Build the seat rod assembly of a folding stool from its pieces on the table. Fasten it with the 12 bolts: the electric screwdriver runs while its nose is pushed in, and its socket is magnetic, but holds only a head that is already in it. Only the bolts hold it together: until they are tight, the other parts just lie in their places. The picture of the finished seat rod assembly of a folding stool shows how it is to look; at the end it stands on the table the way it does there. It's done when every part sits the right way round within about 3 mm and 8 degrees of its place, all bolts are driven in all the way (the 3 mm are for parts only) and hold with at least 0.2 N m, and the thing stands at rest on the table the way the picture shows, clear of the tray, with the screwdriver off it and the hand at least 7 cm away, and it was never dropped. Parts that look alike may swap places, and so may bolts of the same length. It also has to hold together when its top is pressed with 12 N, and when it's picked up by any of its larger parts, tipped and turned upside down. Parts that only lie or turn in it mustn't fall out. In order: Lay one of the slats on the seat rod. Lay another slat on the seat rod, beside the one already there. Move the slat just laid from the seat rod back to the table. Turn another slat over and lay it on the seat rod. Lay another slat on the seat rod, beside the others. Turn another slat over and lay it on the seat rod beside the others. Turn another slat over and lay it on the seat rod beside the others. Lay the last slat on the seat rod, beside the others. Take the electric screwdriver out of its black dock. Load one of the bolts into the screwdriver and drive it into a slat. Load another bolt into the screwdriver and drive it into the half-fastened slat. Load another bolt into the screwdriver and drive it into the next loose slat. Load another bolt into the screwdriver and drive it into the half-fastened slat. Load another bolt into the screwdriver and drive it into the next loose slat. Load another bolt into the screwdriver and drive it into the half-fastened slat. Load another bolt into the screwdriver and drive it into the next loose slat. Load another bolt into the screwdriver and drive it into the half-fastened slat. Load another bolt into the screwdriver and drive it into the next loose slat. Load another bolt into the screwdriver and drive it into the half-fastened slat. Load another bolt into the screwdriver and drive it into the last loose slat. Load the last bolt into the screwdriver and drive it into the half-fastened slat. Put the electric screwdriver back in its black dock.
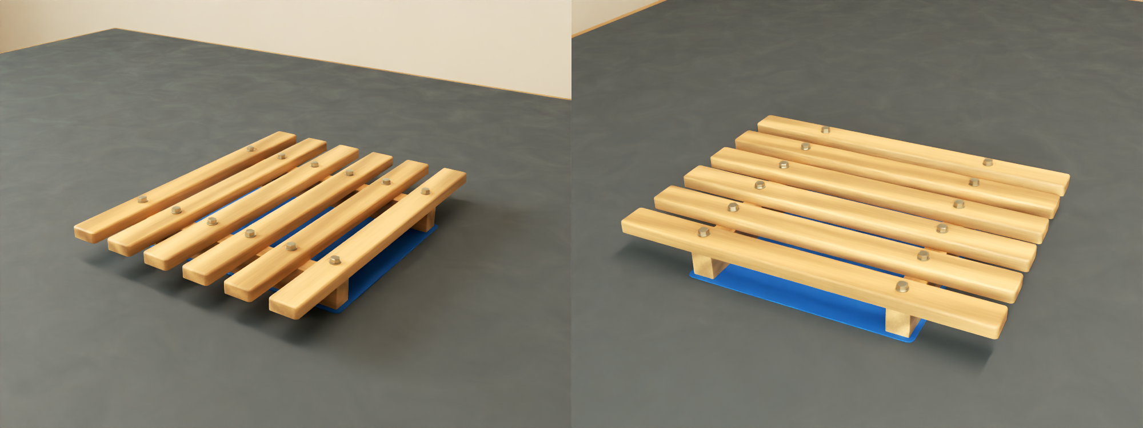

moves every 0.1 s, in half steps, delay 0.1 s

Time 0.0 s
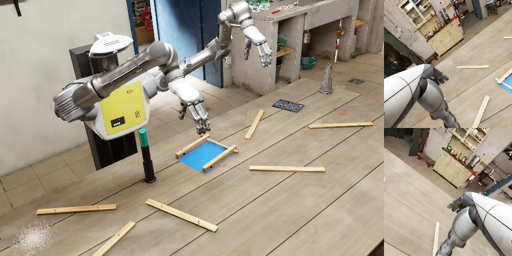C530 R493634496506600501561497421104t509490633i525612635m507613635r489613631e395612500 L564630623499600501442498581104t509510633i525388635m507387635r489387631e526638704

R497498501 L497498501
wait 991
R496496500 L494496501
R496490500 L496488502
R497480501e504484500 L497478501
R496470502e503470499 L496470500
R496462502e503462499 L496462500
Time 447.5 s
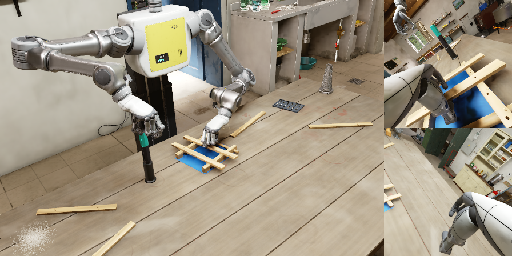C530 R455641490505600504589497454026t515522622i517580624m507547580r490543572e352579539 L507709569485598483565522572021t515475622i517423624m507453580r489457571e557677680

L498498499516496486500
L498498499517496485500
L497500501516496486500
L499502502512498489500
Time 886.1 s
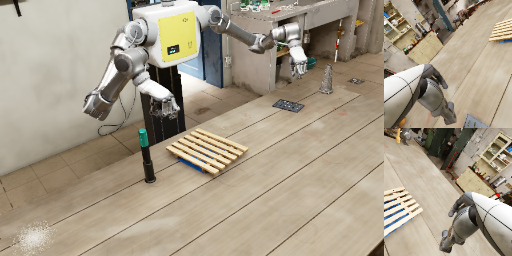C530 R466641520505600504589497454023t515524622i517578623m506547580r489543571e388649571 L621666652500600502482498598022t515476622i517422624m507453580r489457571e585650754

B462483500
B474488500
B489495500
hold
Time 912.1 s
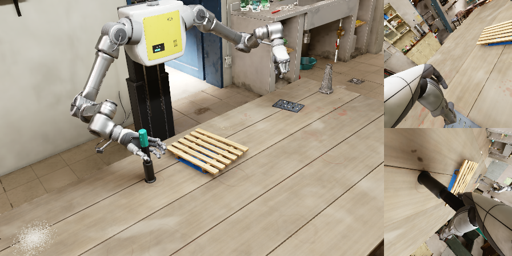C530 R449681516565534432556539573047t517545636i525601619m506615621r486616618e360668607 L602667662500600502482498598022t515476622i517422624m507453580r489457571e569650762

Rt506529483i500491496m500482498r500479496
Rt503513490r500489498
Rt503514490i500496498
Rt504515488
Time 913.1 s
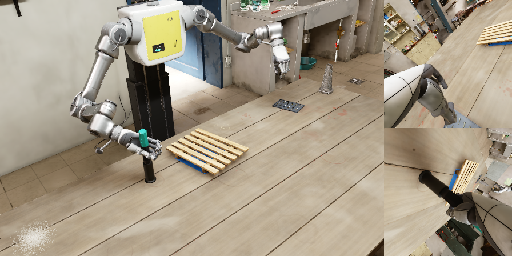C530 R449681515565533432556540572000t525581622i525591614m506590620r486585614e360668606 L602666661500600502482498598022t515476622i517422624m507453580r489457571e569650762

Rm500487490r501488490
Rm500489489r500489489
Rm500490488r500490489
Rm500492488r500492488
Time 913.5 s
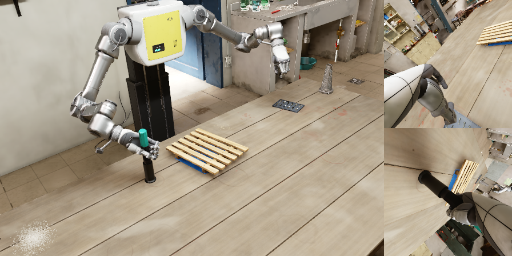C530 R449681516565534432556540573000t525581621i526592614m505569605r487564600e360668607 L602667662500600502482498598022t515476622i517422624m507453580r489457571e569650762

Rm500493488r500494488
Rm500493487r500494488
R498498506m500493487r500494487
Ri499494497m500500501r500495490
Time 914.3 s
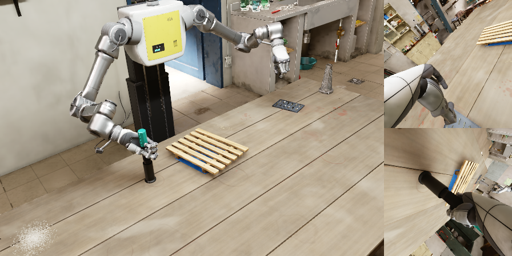C530 R448681516565533432556540573000t525581621i525591611m505557588r487552582e360668607 L602666662500600502482498598022t515476622i517422624m507453580r489457571e569650762

Ri500489496m500499496
Rr500499497
Rm500499496r500499496
Rm500499496
hold
Rm500499496
Rr500499496
Rm500499495
R500490504
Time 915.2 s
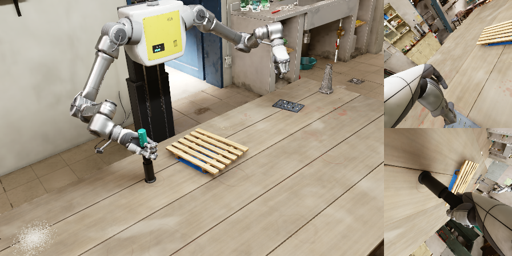C530 R448681516565533432556540573000t525581621i525589609m505555586r487551581e360668607 L602666662500600502482498598022t515476622i517422624m507453580r489457571e569650762

R500478504m500499495
R500470504
R501466506m500499495r500499496
R501458503e502494489
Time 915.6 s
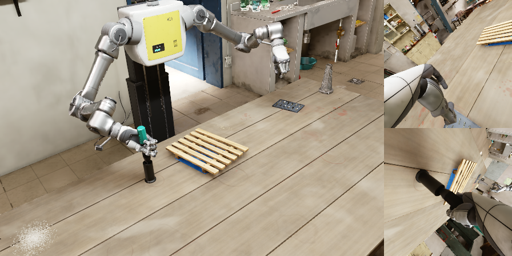C530 R449677516565534431556540572000t525581621i525589608m505555585r487551580e359668606 L602666662500600502482498598022t515476622i517422624m507453580r489457571e569650762

R497450501
R500442500m500499495r500499496
R500434500
R499428502
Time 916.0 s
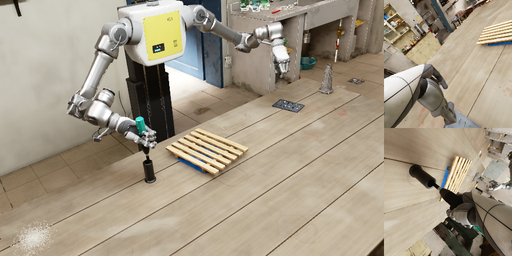C530 R449667516565534431556540572000t525581621i525589608m506554585r487550580e359665604 L602666662500600502482498598022t515476622i517422624m507453580r489457571e569650762

R498428503m500499495
R500438504r500499496
R501454503
R500472500
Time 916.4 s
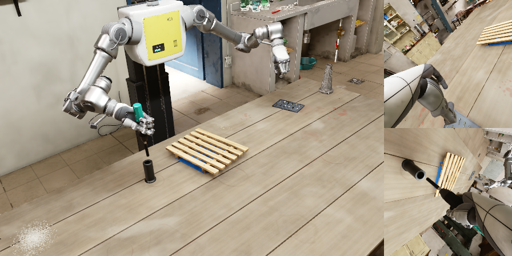C530 R449653516564534431556540572000t525581621i525588608m506554585r487549580e357660599 L602666662500600502482498598022t515476622i517422624m507453580r489457571e569650762

Rm500499495
hold
R498496503
Ri499492498
hold
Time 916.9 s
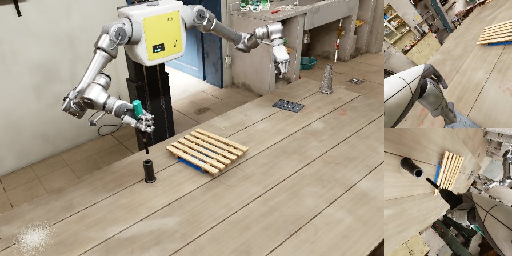C530 R449651516565533431556540572000t525581621i525588608m506554585r487549580e356658597 L602666662500600502482498598022t515476622i517422624m507453580r489457571e569650762

hold
Ri500492498
hold
hold
Ri500492498
hold
hold
Ri500492498
hold
hold
hold
hold
hold
hold
hold
hold
hold
hold
hold
hold
R499498502502500501500
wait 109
R501486503 L501502503500498500500t501497500i501504500
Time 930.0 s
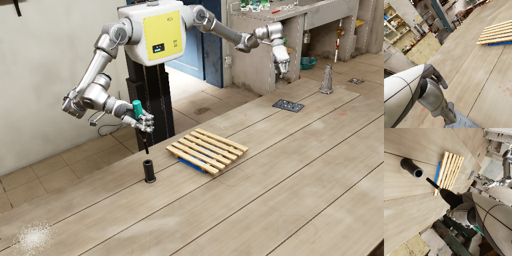C530 R449651516565534431556540572000t525581621i525587606m506554585r487549580e356658597 L602666662500600502482498598022t515476622i517422624m507453580r489457571e569650762

R502470504 L504506505500494500500t501493500i501507500
R521460509e516492479 L509514508500490500500t501490500i501510500
R554460520 L511524512500486500500t502489500i501511500
R580464530501498503500 L514532516500480500500t500499500i500501500
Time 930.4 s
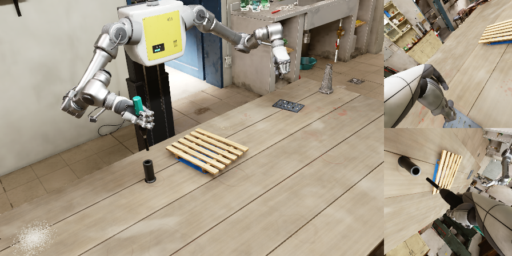C530 R449647516564534431556540572000t525581621i525587606m506554585r487549580e358657595 L603668662500600502479498598015t516472622i518427624m507453580r489457571e568652763

R593466536m500499495 L517536518498476499500t500495499i501506498m500500499r500500499
R597472538e564506470 L519538519498474499500t501490497i502511495m500500496r500500497
R598478539500498500500 L519540519500474500500t501485496i502515494
R599484538499496502500 L519542519501474498500t501489497i502511496m500500496r500500497
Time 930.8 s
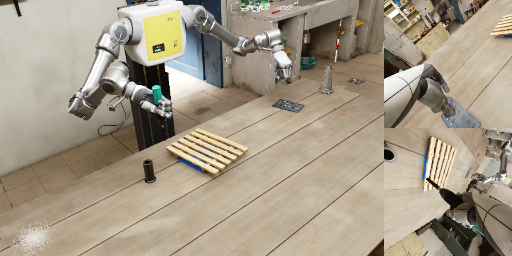C530 R470640523565534432555541573000t525581621i525587606m506553584r487549580e369657588 L607676666499600501462498592001t518463621i519437622m507453579r489457570e562657764

R598484537e577504476 L518544516501474498500t500492498i501507498m500500497r500500497
R598486537 L518544516501474498500t499505503i499494504m500501504r500500503
R598490537502498501500 L521542519499474497500m499500506
R598492537499496502500e587502487 L519542519498474499500
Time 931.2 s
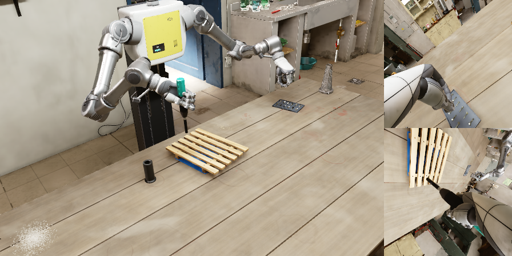C530 R489637530565534432554542573000t525581621i525587606m506553584r487549579e385658583 L610685669498600502446498584000t519456620i520444620m507453574r489457567e557663764

R598492537499496502500r500499496 L519544519500472500500
R597490538 L515546517501476498500
R596488540502498501500m500499495e589496498 L510550514501482498500
R594488539 L505548510501488498500
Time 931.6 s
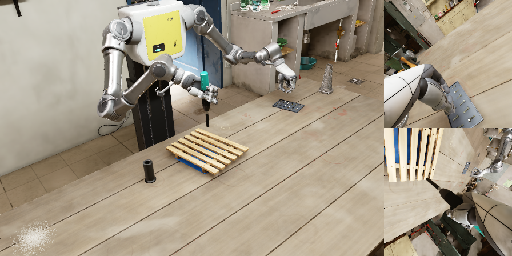C530 R511636537566534433552543574000t525581621i525587606m506553584r487549579e404658581 L615695674498600501431498572000t518460622i519438624m506453580r489457571e550668763

R590488537499498502500 L500542504
R576488530 L497532501498498499500
R553490522502498501500e554492504 L499524502
R527492513 L499514502
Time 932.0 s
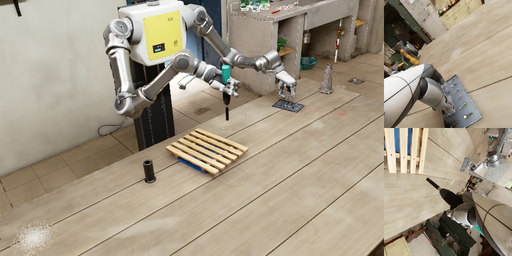C530 R534634545566534434551544574000t525581621i525587606m506553584r487548579e421655581 L616706675498600501425498567000t518461622i519438624m506453580r489457571e546672762

R508496505500498500500 L497504501
hold
hold
hold
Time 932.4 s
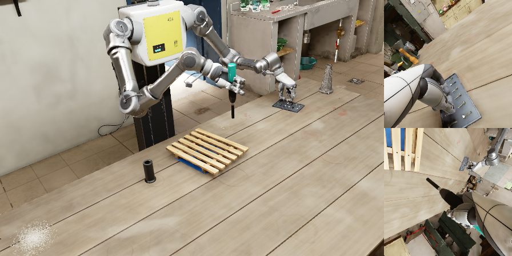C530 R538633547567534434550544574000t525581621i525587606m506553584r487548579e425655581 L616708676498600501425498567000t518461622i519438624m506453580r489457571e545673762

hold
hold
hold
hold
hold
hold
L497498501
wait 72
L495504497501498498500
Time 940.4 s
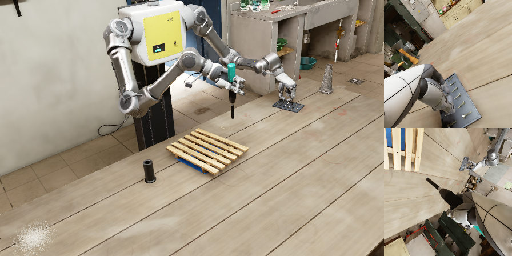C530 R538633547567534434550544574000t525581621i525587606m506553584r487548579e425655581 L616708676499600501425498567000t518461622i519438624m506453580r489457571e545673762

L489516491501496498500
L488522490500496500500
L490522494500496500500
L494516498
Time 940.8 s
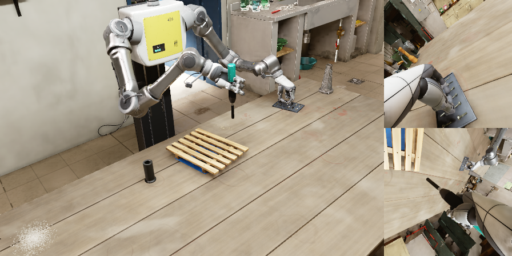C530 R538633547567534434550544574000t525581621i525587606m506553584r487548579e425655581 L615711674499600501424498565000t518461622i519438624m506453580r489457571e543675760

R496496502 L497512501
L498508499
L497506501
L497504501
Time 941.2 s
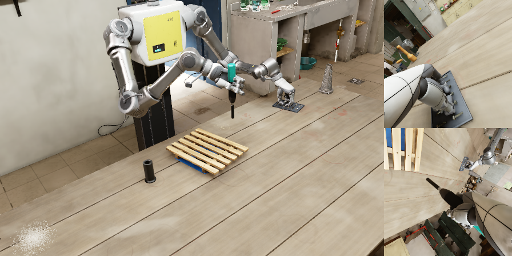C530 R538633547567534434550544574000t525581621i525587606m506553584r487548579e425655581 L615715674499600501423498564000t518461622i519438624m506453580r489457571e542676759

L497502501
L497500501
Lt500499500i499501500
Lt500497499i500502499m500500499
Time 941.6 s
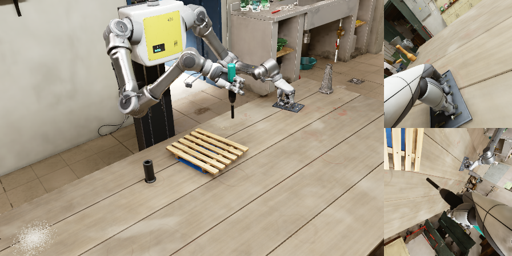C530 R538633547567534434550544574000t525581621i525587606m506553584r487548579e425655581 L615716674499600501423498564000t518461622i519438623m506453580r489457571e542676759

Lt501494498i501504498m500500497r500500498
Lt501491497i502508497m500500496r500500497
Lt500492497i501508497r500500497
Lt500495498i500505498m500500497r500500497
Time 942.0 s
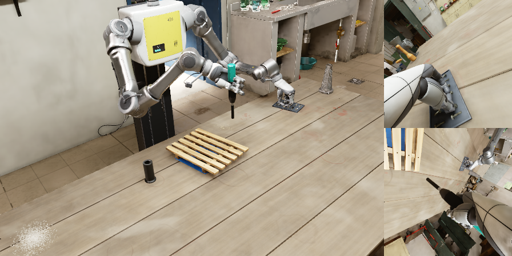C530 R538633547567534434550544574000t525581621i525587606m506553584r487548579e425655581 L615716674499600501423498564000t519457621i520440622m506453578r489457570e541677759

Lt500494498i500506498m500500497r500500497
Lt500493497i501507497m500500497r500500497
Lt500493497m500500497r500499497
Lt500492497m500500497r500499497
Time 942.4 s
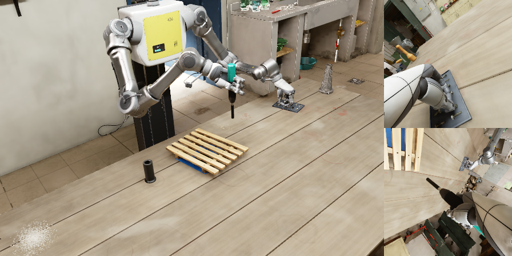C530 R538633547567534434550544574000t525581621i525587606m506553584r487548579e425655581 L614716674499600501423498564000t519456621i520442622m507453574r489457566e541676759

L499498502t500492497m500500497r500499497
L499494502t500492497m500500497r500499497
L499488502t500492497m500499497
L497480501t500493498r500499499
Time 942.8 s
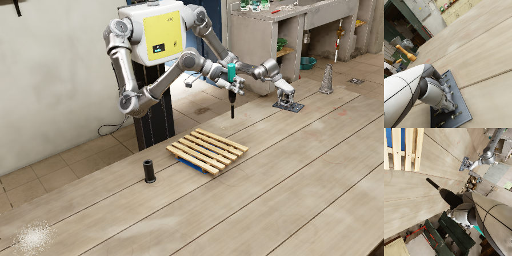C530 R538633547567534434550544574000t525581621i525587606m506553584r487548579e425655581 L615715674499600501423498564000t519455621i520442622m507453570r489455562e542676759

L497474501t500493497r500498499
L497468501t500493497m500499499
L497466501t500493497
L497478501t500493497
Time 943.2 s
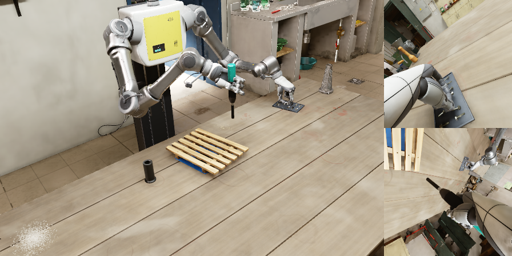C530 R538633547567534434550544574000t525581621i525587606m506553584r487548579e425655581 L615711674499600501423498564000t519455622i520442622m507452568r489453560e543675759

Lt500493497
Lt500493497
Lt500493497
Lt500493497
Lt500493497
Lt500493497
Lt500493497
Lt500493497
Lt500493497
Lt500493497
Lt500493497
Lt500493497
Lt500493497
Lt500493497
Lt500493497
Lt500493497
Lt499493497
Lt499493497
Lt499493497
Lt499493497
Lt499493497
Lt499493497
Lt499493497
Lt499493497
Lt499493497
Lt499493497
Lt499493497
Lt499493497
Lt499493497
Lt499493497
Lt499493497
Lt499493497
Lt499493497
Lt499493497
Lt499493497
Lt499493497
Lt499493497
Lt499493497
Lt499493497
Lt499493497
Lt499493497
Lt499493497
Lt499493497
Lt499493497
Lt499493497
Lt499493497
Lt499493497
Lt499493497
Lt499493497
Lt499493497
Lt499493497
Lt499493497i502507496
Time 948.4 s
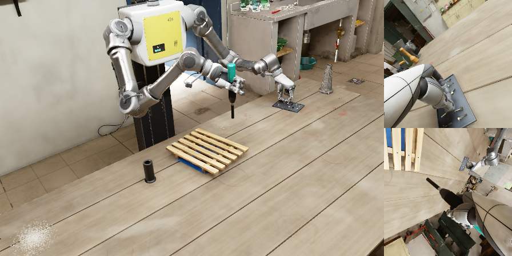C530 R538633547567534434550544574000t525581621i525587606m506553584r487548579e425655581 L614708674499600501423498564000t519455622i520442622m507451568r489453560e544675759

Lt499493497
Lt498493497
Lt499493497
Lt498493497
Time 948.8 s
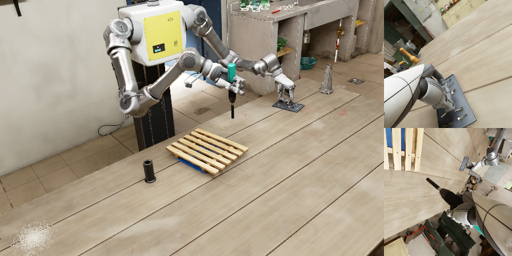C530 R538633547567534434550544574000t525581621i525587606m506553584r487548579e425655581 L614708674499600501423498564000t519455622i521442622m507451568r489453560e544675759

Lt499493497
Lt499493497
Lt499493497
Lt499493497
Lt499493497
Lt499493497
Lt499493497
Lt499493497
Lt499493497
Lt499493497
Lt499493497
Lt499493497
Lt499493497
Lt499493497
Lt499493497
Lt499493497
Lt499493497
Lt499493497
Lt499493497
Lt499493497
Lt499493497
Lt500493497
Lt500493497
Lt500493497
Lt500493497
Lt500493497
Lt500493497
Lt500493497
Lt500493497
Lt500493497
Lt500493497
Lt500493497
Lt500493497
Lt500493497
Lt500493497
Lt500493497
Lt500493497
Lt500493497
Lt500493497
Lt500493497
Lt500493497
Lt500493497
Lt500493497
Lt500493497
Lt501493497i500507497
Lt501493497
hold
Lt501493497
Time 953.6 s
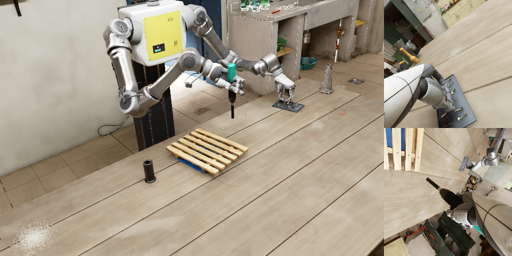C530 R538633547567534434550544574000t525581621i525587606m506553584r487548579e425655581 L614708674499600501423498564000t519455622i520442623m507451568r489453560e544675759

hold
R497494501 L497490501
R497490501 L498474499
R496484502 L495462492497502505500
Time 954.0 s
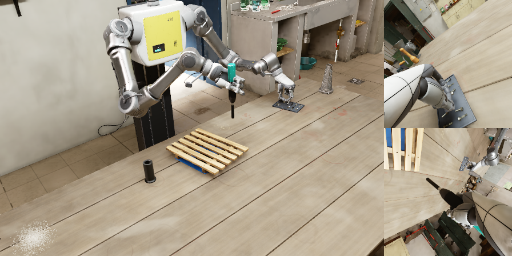C530 R538633547567534434550544574000t525581621i525587606m506553584r487548579e425655581 L614708674499600501423498564000t519455622i520443623m507451567r489453560e544675759

R496480502 L487460475487504516500
R497474501 L483464460480504523500
R502470504 L478470453477504528500
R508468510 L476476452476506530500
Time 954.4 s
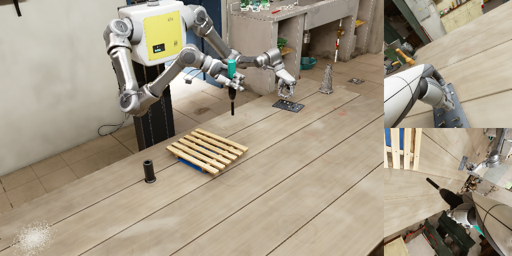C530 R538629547567534434550544574000t525581621i525587606m506553584r487548579e426653580 L611700667486599491425495566000t519455622i520443623m507451567r489453560e548673757

R515468517502502501500 L476478452476506530500
R521470523502504501500 L478478450477506528500t500493496
R526474526m500499495 L476480449476506530500t500493496
R529476528e541490510 L475480450476506530500t500493497
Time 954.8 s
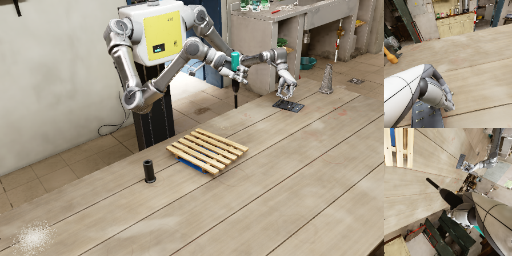C530 R543623551566535433551544574000t525581621i525587606m506553584r487548579e431649579 L606696655464590476430491571000t519455622i520443623m507451567r489453560e550673751

R530478527500502500500 L475478450477506528500t500492497
R532476528501504498500r500499496 L475478450477506528500t500492497
R530478527502504501500 L475480450476506530500t500492497
R529476528502502501500 L475480450476506530500t500493497
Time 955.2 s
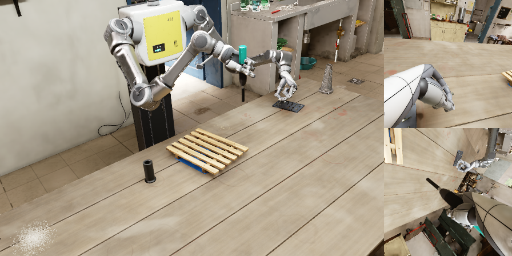C530 R550619556565534432553544573000t525581621i525587606m506552584r487548579e440647581 L600692643444575464436489576000t519455622i520443623m507451567r489453560e551674744

R528476527500502500500 L475482450476504530500t500493497
R529474526501504498500 L475482450477504528500t500493497
R528476527r500500496 L473482449477506528500t500493497
R528476527502502501500 L474482448476506530500t500493497
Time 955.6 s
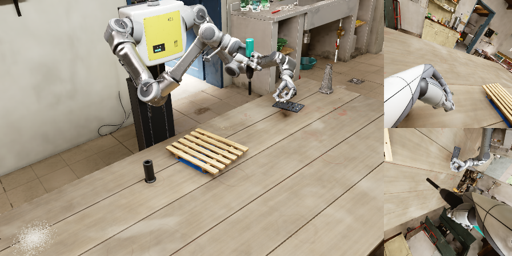C530 R556615561563534431554544571000t525581621i525587606m506552584r488548579e447643582 L594689632430556456441489580000t519455622i520443623m507451567r489453560e551676735

R528478527502502501500e538484515 L474484448476506530500t500493497
R529478528500502500500 L476482449477504528500t500493497
R529482528500502500500e523472501 L474482448477504528500t500493497
R531486529e517466492 L472484447477506528500t500493497
